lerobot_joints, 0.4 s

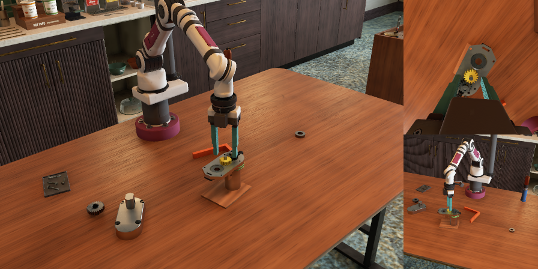R joints 7 41 77 -20 72 30, 476 -61 145, 0 0 -100, -84 -54 0, 44. Camera 1208 -676 737, -70 52 -49, 61 79 -5
{"j1.pos": 7.3, "j2.pos": 41.1, "j3.pos": 77.5, "j4.pos": -20.1, "j5.pos": 72.2, "j6.pos": 29.6, "grip.pos": 54}

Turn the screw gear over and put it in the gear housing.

{"j1.pos": 7.3, "j2.pos": 40.8, "j3.pos": 77.4, "j4.pos": -20.3, "j5.pos": 72.8, "j6.pos": 29.4, "grip.pos": 54}
